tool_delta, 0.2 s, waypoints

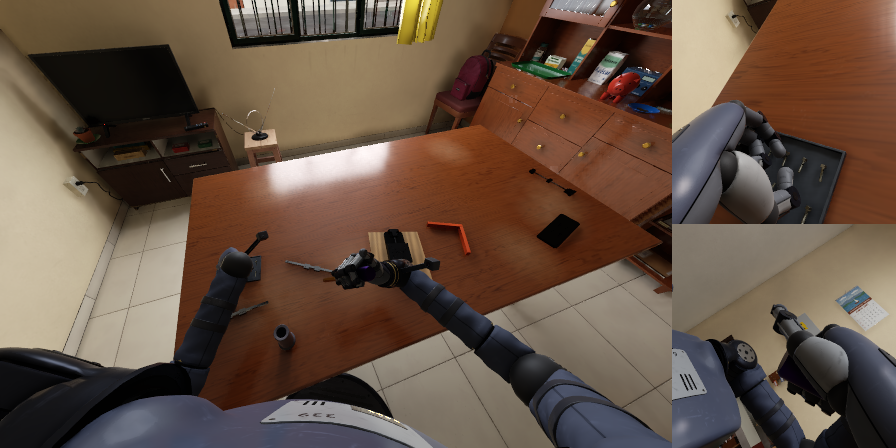R 25 400 167, -48 -27 -83, -58 -62 53, 0, tips 65 96 78, 22 42 85, 5 39 79, -11 37 75, -29 43 74. L -309 674 384, 8 98 20, 83 5 -55, 3, tips 17 -34 106, 18 -60 108, 6 -43 74, -10 -40 66, -21 -39 59. Base. Head 9 50. Camera 696, 0 77 64, 100 0 0

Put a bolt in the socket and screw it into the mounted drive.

R500500500500500500500t500499501i500500493m500501493r500501496l500500499 L507501518500498496499t500500501i500500501m500500500r500500500l500500500 B500500500 E500500
